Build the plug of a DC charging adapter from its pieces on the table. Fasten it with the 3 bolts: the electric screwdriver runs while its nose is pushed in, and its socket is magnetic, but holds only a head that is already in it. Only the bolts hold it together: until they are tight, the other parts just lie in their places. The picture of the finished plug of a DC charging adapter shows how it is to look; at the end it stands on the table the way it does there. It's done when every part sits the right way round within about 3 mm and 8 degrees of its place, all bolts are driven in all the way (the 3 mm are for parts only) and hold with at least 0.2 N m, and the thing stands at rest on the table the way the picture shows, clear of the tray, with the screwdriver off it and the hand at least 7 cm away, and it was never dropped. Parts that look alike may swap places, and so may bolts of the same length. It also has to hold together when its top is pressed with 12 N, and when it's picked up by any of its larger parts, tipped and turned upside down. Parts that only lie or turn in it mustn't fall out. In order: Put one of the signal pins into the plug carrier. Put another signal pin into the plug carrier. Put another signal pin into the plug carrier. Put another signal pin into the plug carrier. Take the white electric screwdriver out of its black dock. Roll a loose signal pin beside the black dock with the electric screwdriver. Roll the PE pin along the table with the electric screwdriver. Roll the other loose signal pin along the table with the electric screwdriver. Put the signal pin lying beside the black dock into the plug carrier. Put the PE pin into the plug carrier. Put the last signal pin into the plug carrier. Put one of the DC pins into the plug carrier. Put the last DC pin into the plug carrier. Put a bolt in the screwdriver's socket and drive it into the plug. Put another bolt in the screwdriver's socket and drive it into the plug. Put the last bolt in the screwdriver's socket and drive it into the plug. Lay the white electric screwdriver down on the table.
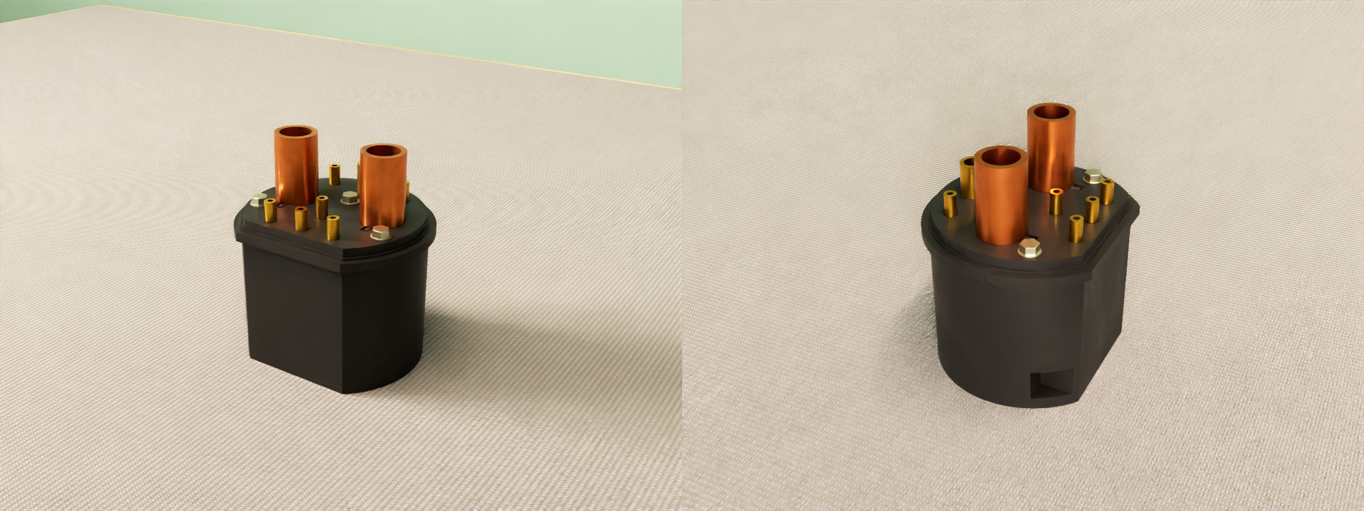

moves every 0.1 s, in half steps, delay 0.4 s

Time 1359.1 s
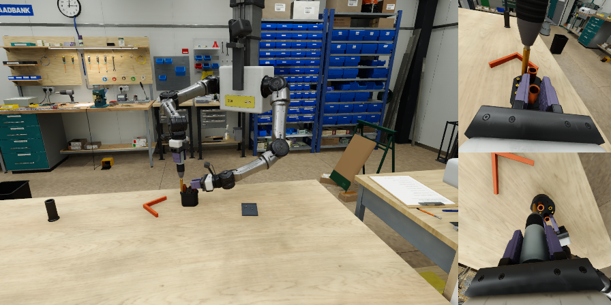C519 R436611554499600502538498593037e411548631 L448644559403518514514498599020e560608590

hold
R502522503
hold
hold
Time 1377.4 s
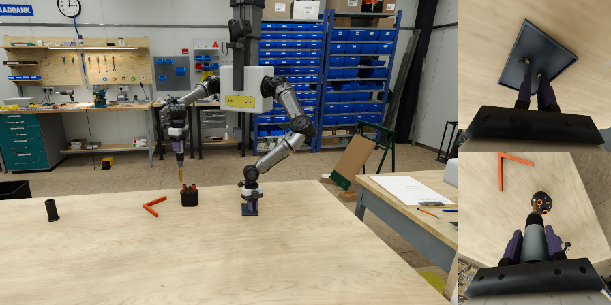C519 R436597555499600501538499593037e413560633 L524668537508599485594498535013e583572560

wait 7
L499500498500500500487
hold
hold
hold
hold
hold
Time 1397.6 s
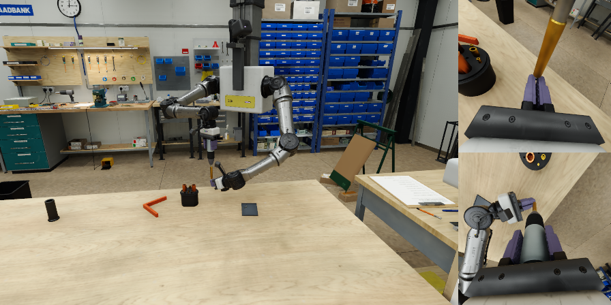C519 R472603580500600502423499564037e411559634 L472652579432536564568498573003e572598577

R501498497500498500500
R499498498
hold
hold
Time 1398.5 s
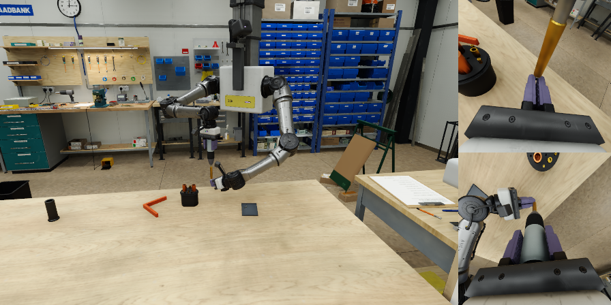C519 R472603580499600502415498553037e411558634 L472651578432536564568498573003e571598577

R500498500500478500500
R499498498500476500500
R499498498500476500500
R502498499500476500500
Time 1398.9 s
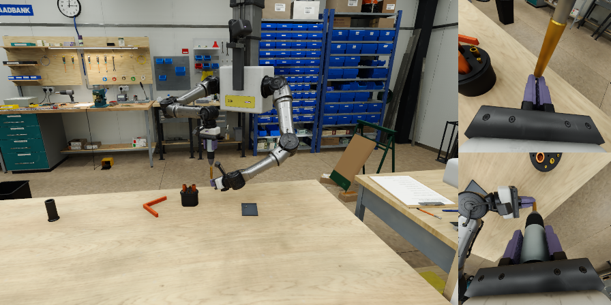C519 R472603580499600502412498547037e411557634 L472651579432536564568498573003e571598577

R502498499498476501500
R500498500500478500500
R500498500499480498500
R499498498500484500500
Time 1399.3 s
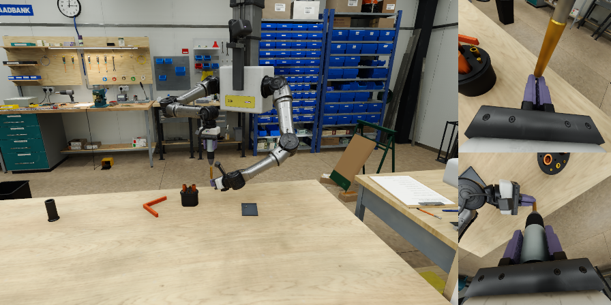C519 R472603580499600502405499530037e410557634 L472651578432536564568498573003e571598577

R501498497500492500500
hold
hold
hold
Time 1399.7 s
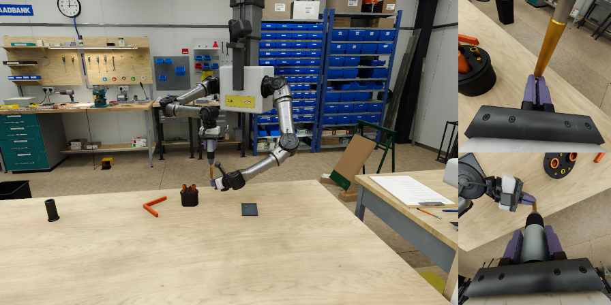C519 R472603580499600501401498515037e410556634 L472651578432536564568498573003e571598577

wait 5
R500498500
R500492500
R499486498
R499478498
R499474498
R501474497
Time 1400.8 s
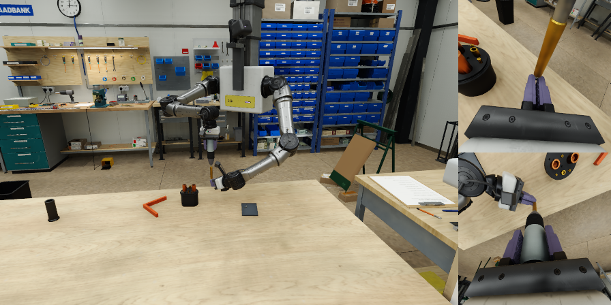C519 R472603580498600502401498513037e411555633 L472651578432536564568498573003e571598577

R502478499 L500502500
R500486500
R500494500
hold
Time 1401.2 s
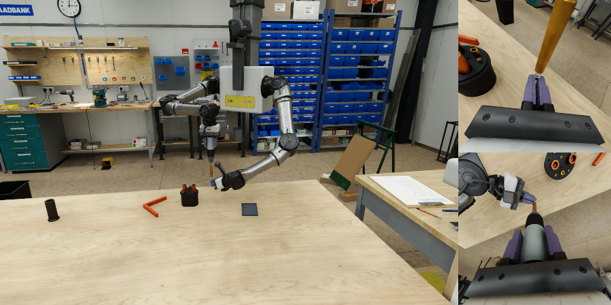C519 R472600580499600501401499513037e410554633 L472651578432536564568498573003e571598577

hold
hold
hold
hold
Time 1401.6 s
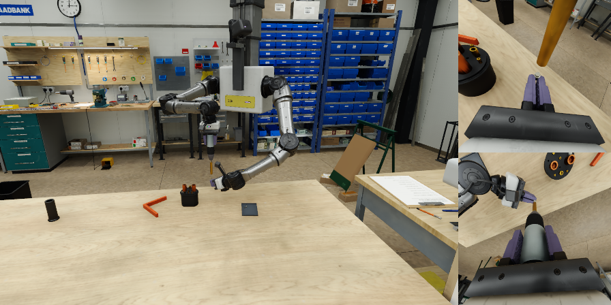C519 R472597580499600501401499513037e410552633 L472652579432536564568498573003e571598577

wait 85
R498504501
R497512502
R497516502500498500500
R498518501
R500516500
R500512500
R500504500 L500498500
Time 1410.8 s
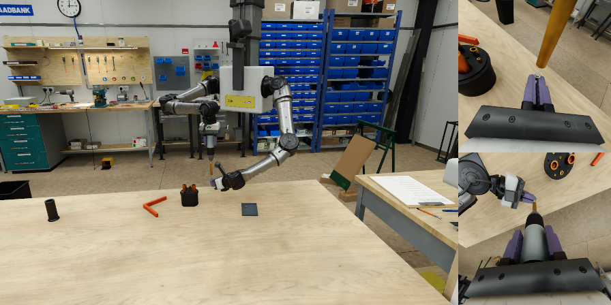C519 R471598580499600501401499513037e410553633 L472652579432536564568498573003e571598577

hold
hold
hold
hold
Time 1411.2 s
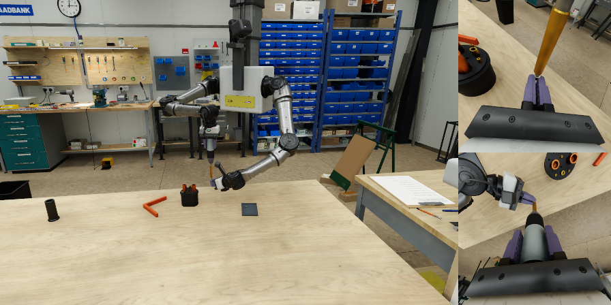C519 R471602580499600501401499512037e410555634 L472652579432536564568498573003e571598577

hold
R500498500
R500500500
R500502500
R499504498
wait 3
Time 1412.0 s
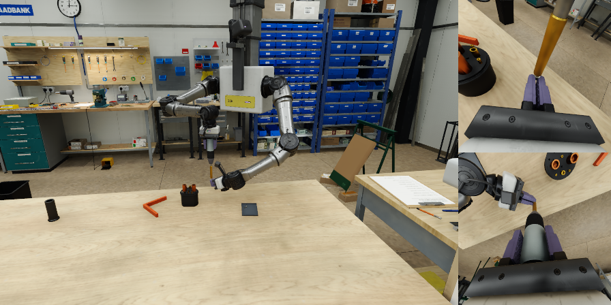C519 R471603580499600501401499512037e410555634 L472651579432536564568498573003e572598577

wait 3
R500500500500502500500
R500500500500506500500
R500500500500510500500
R500500500500516500500
R500500500500522500500
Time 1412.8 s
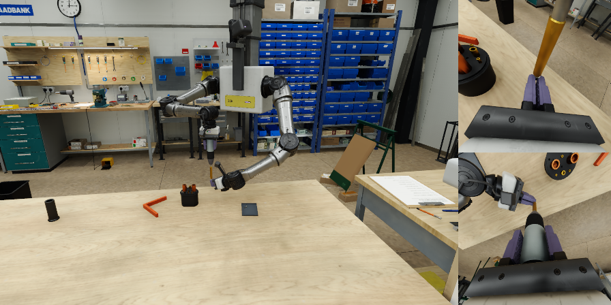C519 R471603580499600502401499512037e410556634 L472652579432536564568498573003e571598577

R500500500500524500500
R500500500500524500500
R500500500500522500500e498498501
R500500500500522500500
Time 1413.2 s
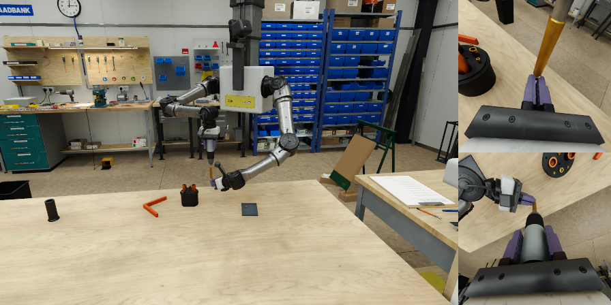C519 R471603580499600502402498522037e410556634 L472652579433536564568498573003e571598577

R500500500500524500500
R500500500500522500500
R500500500500518500500
R500500500500512500500
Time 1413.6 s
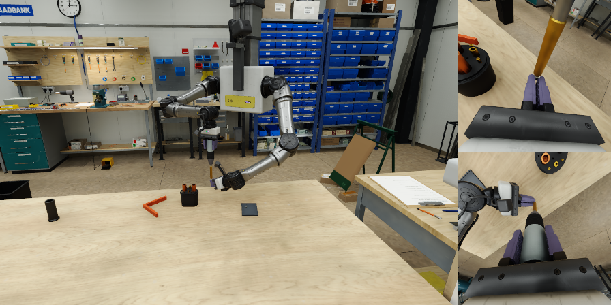C519 R471603580499600502408498538037e410557634 L472652579432536564568498573003e571598577

hold
hold
hold
hold
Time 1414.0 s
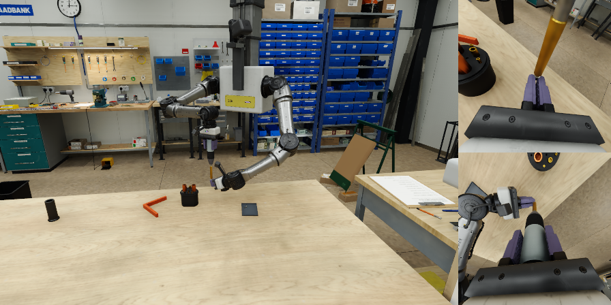C519 R472603580499600502414498552037e410557634 L472652579432536564568498573003e571598577

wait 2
R499500498500504500500
R499500498500508500500
R499500498498512501500
R499498498498518501500
R499498498500522500500
R500500500500524500500
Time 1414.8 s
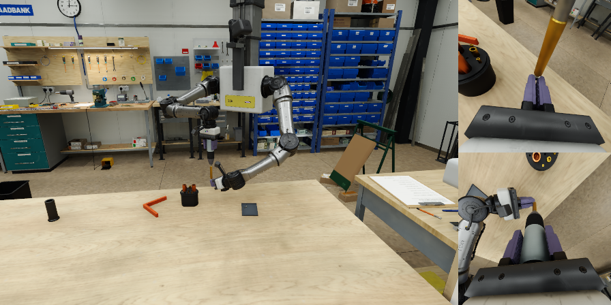C519 R472603580500600502416498554037e410557634 L472652579432536564568498573003e571598577

R502500499498524501500
R502500499498524501500
R500500500500524500500
R500500500500522500500
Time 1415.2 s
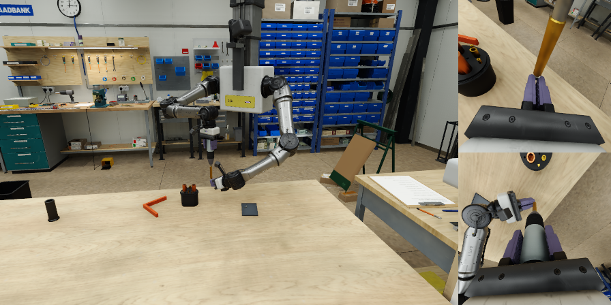C519 R471603580500600502424498565037e411558634 L472651579432536564568498573003e571598577

R500500500500520500500
R500500500500516500500
R500500500499510498500
hold
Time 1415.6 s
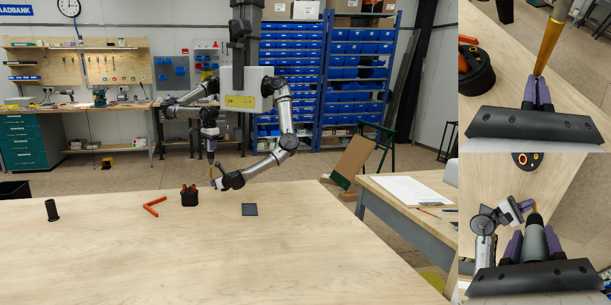C519 R472603580500600502438498578037e411559635 L472652579432536564568498573003e571598577

R499500498500500500500
hold
hold
hold
